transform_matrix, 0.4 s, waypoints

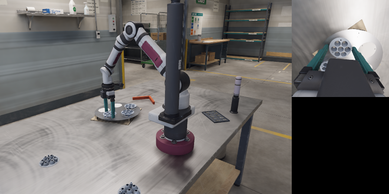R 420 19 45, 1 0 -100, 96 -28 1, 80. Camera -425 704 510, 61 -72 -33, -77 -64 -1
matrix: 0.278 0.960 0.015 0.420 0.961 -0.278 -0.001 0.019 0.003 0.015 -1.000 0.045; gripper: 0.080

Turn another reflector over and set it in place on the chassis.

matrix: 0.278 0.960 0.015 0.420 0.961 -0.278 -0.001 0.020 0.003 0.015 -1.000 0.054
